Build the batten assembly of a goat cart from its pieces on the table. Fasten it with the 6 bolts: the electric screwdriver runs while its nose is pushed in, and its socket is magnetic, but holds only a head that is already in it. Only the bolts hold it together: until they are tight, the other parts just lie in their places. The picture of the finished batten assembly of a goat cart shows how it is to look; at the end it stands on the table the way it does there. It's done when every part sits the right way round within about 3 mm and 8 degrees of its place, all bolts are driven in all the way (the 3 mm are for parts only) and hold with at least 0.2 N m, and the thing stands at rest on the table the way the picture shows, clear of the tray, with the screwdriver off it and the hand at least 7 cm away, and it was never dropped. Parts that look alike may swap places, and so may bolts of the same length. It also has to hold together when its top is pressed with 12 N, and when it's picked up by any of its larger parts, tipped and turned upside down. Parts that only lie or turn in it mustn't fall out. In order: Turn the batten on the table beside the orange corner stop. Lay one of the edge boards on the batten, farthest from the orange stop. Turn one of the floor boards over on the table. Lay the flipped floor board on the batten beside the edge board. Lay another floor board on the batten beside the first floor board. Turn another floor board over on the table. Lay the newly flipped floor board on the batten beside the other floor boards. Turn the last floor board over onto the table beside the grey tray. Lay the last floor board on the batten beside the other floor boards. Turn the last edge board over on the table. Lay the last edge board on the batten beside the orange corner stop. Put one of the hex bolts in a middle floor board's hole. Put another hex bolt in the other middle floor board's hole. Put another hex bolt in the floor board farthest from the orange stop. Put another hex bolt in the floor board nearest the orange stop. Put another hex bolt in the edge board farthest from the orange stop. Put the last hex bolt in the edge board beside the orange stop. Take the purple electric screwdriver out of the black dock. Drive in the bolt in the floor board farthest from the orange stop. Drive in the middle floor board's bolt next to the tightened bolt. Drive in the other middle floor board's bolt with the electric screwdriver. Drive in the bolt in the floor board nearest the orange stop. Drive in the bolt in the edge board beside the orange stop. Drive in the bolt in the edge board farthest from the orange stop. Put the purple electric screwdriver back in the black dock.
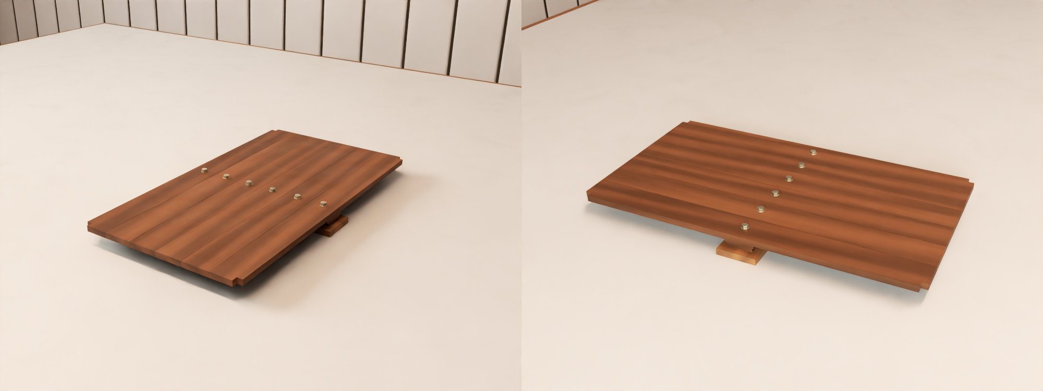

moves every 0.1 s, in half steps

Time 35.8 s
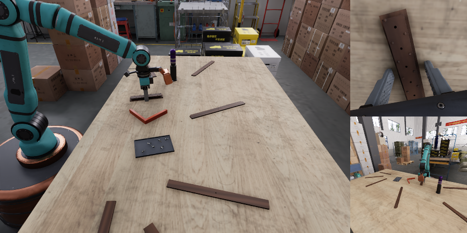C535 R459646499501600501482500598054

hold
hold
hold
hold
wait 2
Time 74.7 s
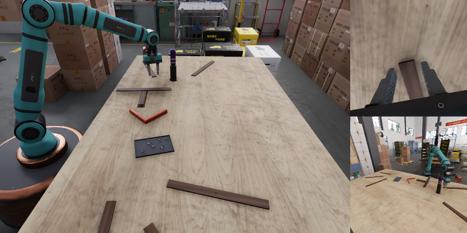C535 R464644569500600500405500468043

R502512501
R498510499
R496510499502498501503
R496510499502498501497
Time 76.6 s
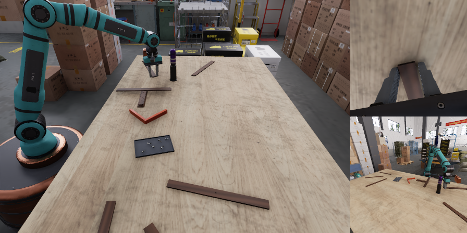C535 R464646569500600501405500468034

R499496497500500500497
hold
R499498497500500500497
hold
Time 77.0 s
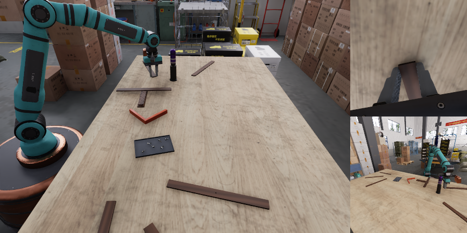C535 R464646569500600501405500468028

R498498499501500498497
hold
hold
hold
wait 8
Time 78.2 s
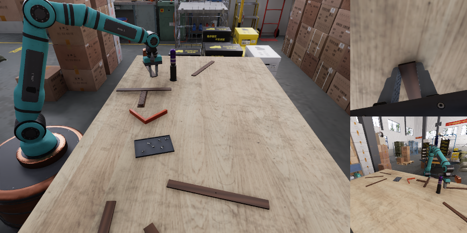C535 R464646569500600501405501468028

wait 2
R499496497
R498488499
R498476499
R498452499498500499500
R501430496496498499500
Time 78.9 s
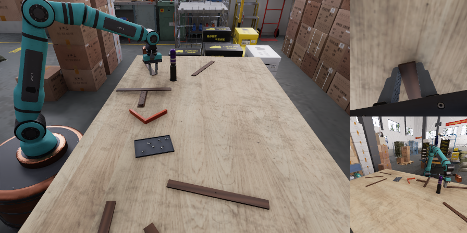C535 R464641569501600500405501467028

R506402500489496496500
R512380502477492492500
R516362508463486485500
R522354510454480481500
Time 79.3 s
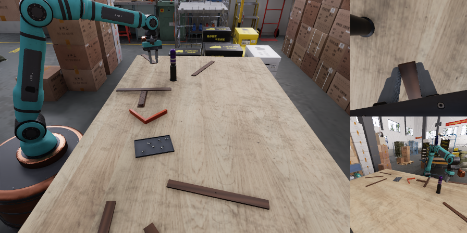C535 R466621570507599485408501462028

R528352517448476475500
R532352521445474472500
R536350522442470468500
R540348519441466462500
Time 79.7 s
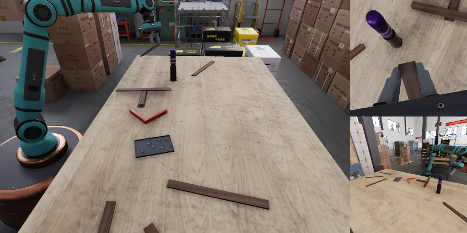C535 R472595574528586457415501447028

R546346520439462457500
R551350525438460449500
R558370526438458443500
R562398527439458436500
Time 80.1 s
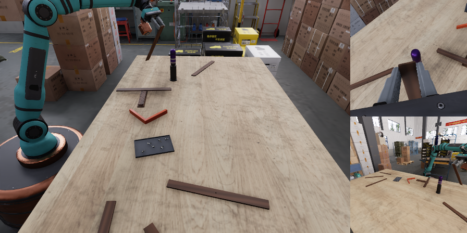C535 R481571578561553442431501428028

R561440526440460430500
R557476530441464426500
R549510530444474424500
R540532528449482426500
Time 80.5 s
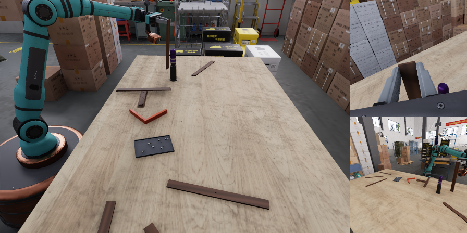C535 R491566583584501446446501416028

R513542530459490438500
R479542534471494454500
R447534540486498478500
R431530541498500497500
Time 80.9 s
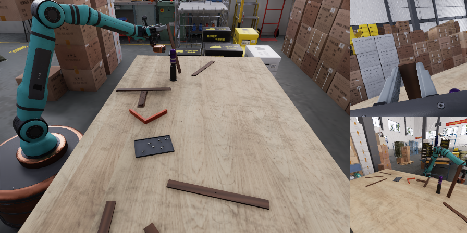C535 R487574589582471451449500414028

R422532542510500517500
R418536542517500529500
R412546544526500543500
R409554547532500553500
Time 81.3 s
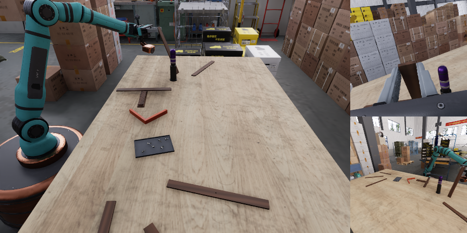C535 R473581597586492449449500414028

R405570552539500565500
R401582557545500576500
R401600557549500582500
R402610554550500584500
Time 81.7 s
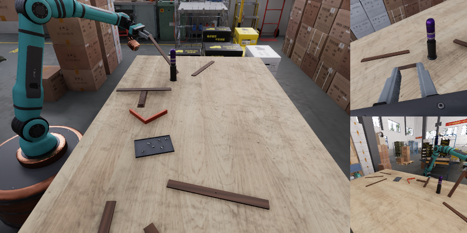C535 R456596607578542454449500414028

R409618550551500586500
R418620546551502586500
R433626540553502585500
R448632534553500585500
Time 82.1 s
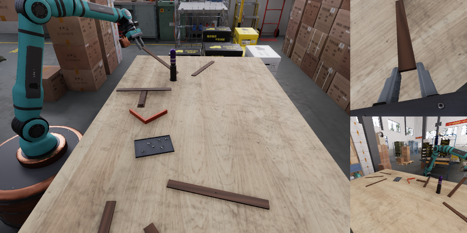C535 R442618616545585473448500414028

R463632525551500581500
R476622519546500575500
R484600512534500557500
R490578506523500538500
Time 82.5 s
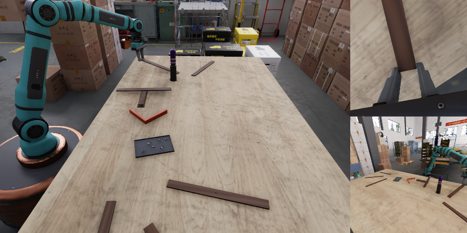C535 R437639620506600496448500414028

R491552501513500518500
R493536497
R496518498502500503500
hold
